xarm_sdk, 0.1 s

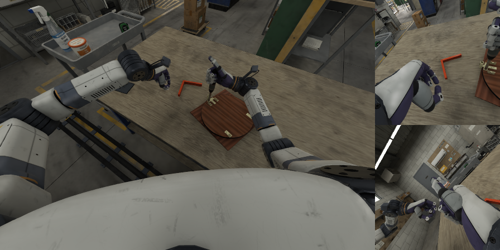R 573 -142 221, -30 95 9, 94 28 17, 0, tips 68 94 79, 22 36 66, 6 32 59, -11 29 56, -27 36 68. L 586 20 174, -5 -32 -95, -98 20 -1, 0, tips 17 -37 107, 18 -57 108, 6 -43 74, -10 -40 66, -21 -39 59. Base. Camera 117 -9 607, 49 -6 -87, -13 -99 0
right.set_servo_cartesian([572.5, -142.0, 221.4, 61.7, -78.9, -134.7])
right.set_gripper_position(0)
right.move_thumb(68.2, 93.6, 79.5)
right.move_index(21.6, 36.3, 66.1)
right.move_middle(5.5, 31.6, 59.1)
right.move_ring(-11.0, 28.7, 56.1)
right.move_little(-26.9, 35.9, 67.9)
left.set_servo_cartesian([585.5, 20.0, 173.6, -179.4, -18.7, -101.6])
left.set_gripper_position(0)
left.move_thumb(17.2, -37.5, 106.9)
left.move_index(18.4, -56.8, 108.3)
left.move_middle(5.9, -43.0, 74.0)
left.move_ring(-9.5, -40.3, 65.5)
left.move_little(-20.9, -39.0, 59.2)
base.move(0.0, 0.0, 0.0)

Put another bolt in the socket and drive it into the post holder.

right.set_servo_cartesian([571.5, -141.8, 249.3, 63.8, -78.8, -136.7])
right.move_thumb(63.8, 96.0, 79.7)
right.move_index(21.9, 37.0, 63.2)
right.move_middle(4.7, 35.7, 56.4)
right.move_ring(-11.0, 30.8, 52.0)
right.move_little(-27.2, 36.8, 64.7)
left.set_servo_cartesian([574.9, 69.1, 169.5, -179.0, -18.1, -113.7])
left.move_index(18.2, -56.5, 108.2)
left.move_middle(5.8, -43.3, 74.4)
left.move_little(-20.6, -39.0, 59.2)
base.move(0.0, 0.1, 0.0)
